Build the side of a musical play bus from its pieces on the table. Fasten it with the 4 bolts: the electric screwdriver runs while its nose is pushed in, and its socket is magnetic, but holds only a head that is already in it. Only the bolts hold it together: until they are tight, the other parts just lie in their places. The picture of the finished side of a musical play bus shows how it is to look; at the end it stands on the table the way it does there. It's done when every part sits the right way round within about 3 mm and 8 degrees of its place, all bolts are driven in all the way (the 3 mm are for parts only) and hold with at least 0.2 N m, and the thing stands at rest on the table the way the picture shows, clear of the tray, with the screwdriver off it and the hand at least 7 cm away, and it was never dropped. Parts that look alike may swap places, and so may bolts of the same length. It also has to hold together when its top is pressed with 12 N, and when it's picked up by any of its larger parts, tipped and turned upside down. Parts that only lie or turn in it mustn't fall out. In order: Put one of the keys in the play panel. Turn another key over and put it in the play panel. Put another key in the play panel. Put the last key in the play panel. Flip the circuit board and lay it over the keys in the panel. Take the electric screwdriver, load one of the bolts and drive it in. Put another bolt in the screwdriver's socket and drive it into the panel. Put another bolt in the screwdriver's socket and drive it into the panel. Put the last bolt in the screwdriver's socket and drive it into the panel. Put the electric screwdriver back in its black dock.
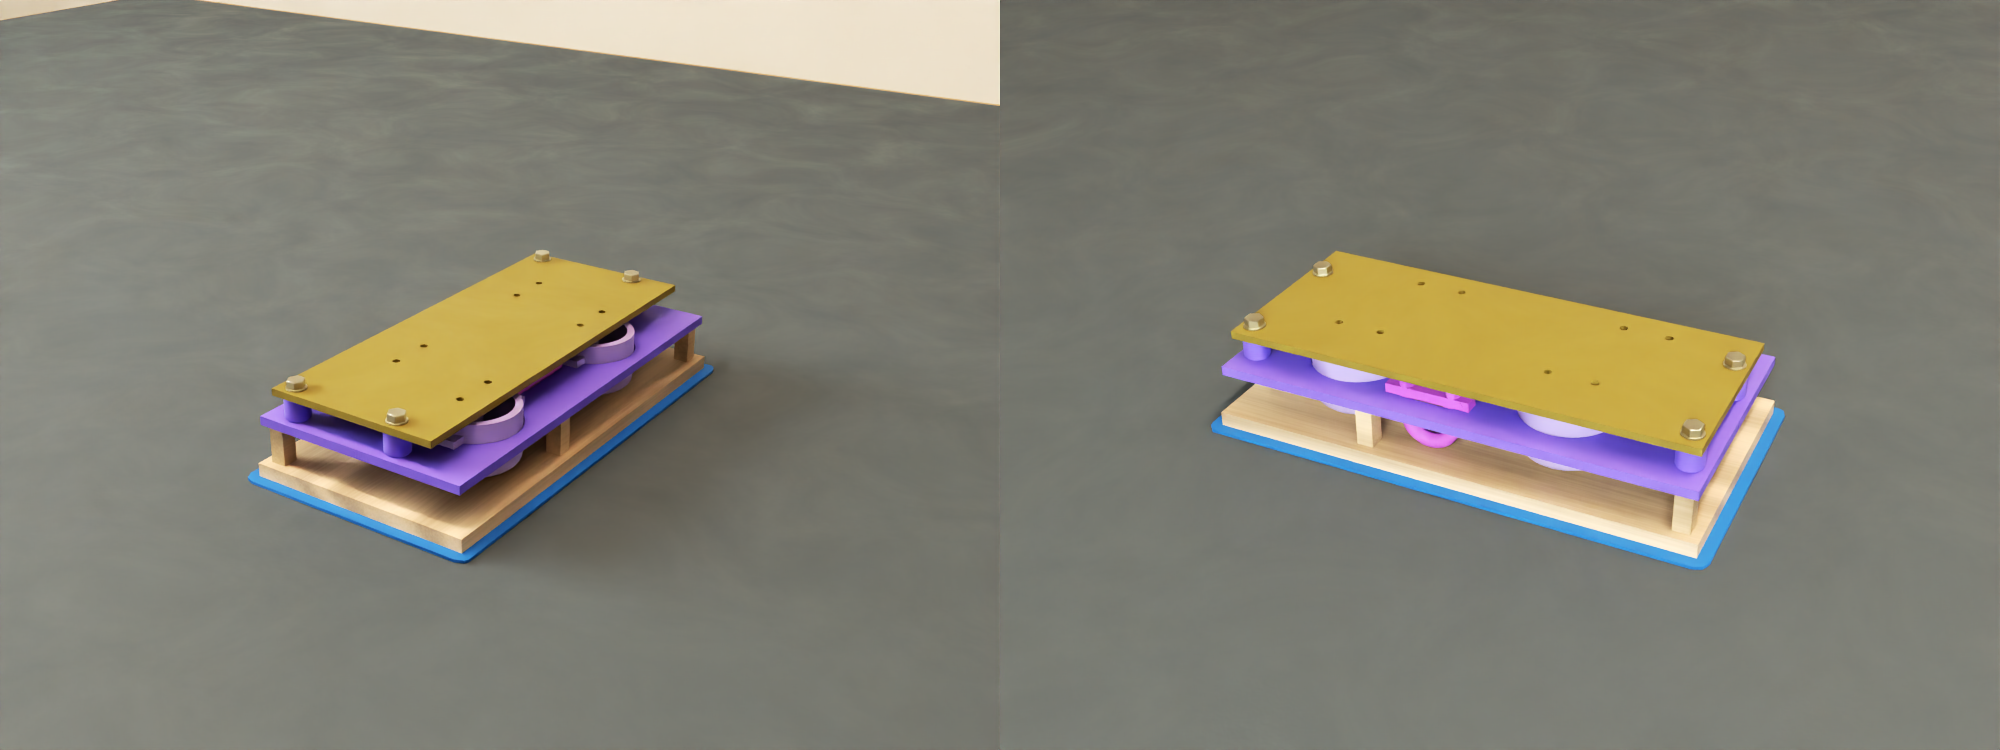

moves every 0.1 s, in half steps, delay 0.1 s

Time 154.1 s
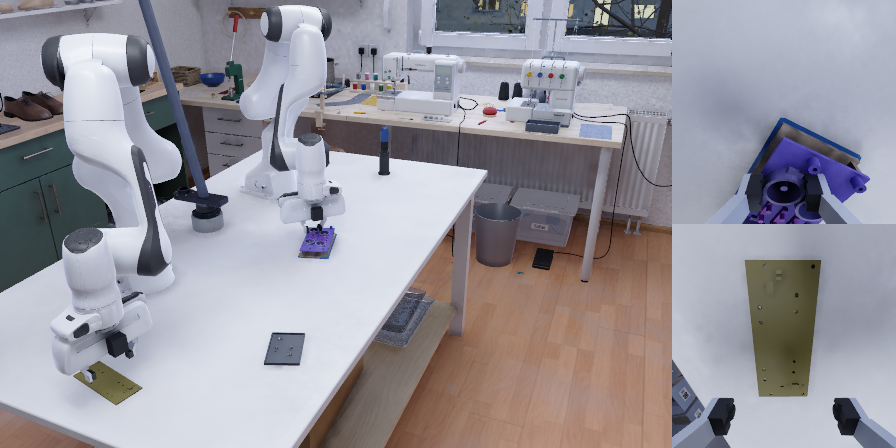C525 R383694504500600501561499579078e378554572 L481701675500600500594500534031e471557736

hold
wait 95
L500500500500502500515
R498510501 L500500500500502500503
R497524502500500500492
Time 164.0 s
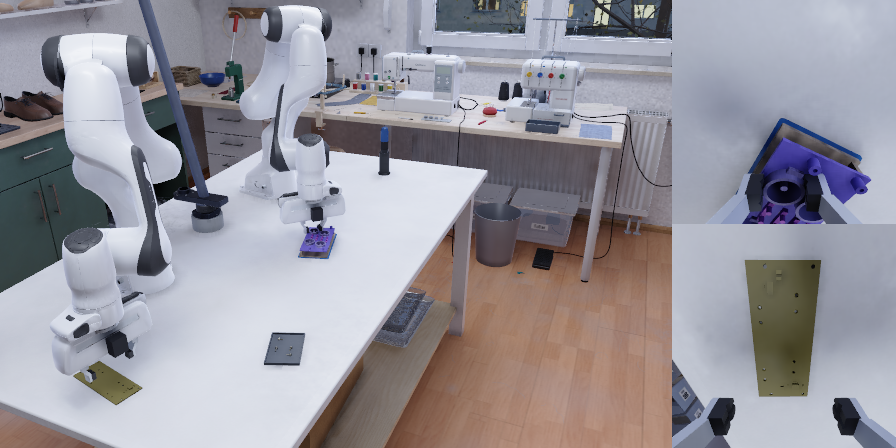C525 R383694504500600501561500579078e378554572 L481701675500600500594500533031e471557736

R497540502
R497550502
R497544504 L500496500
R499530503 L500490500
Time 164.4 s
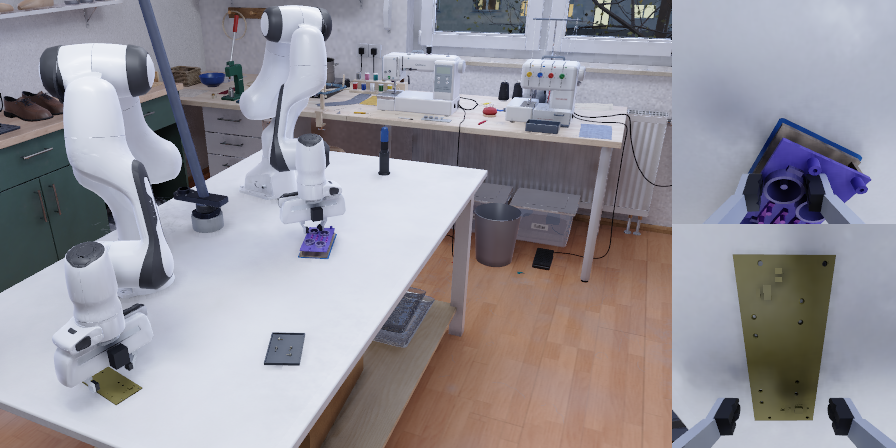C525 R382703504500600501561499579070e379558566 L481701675500600500594500533034e471557736

R502514499 L500478500
R500510500 L500470500
L501464497
R500502500 L500464500
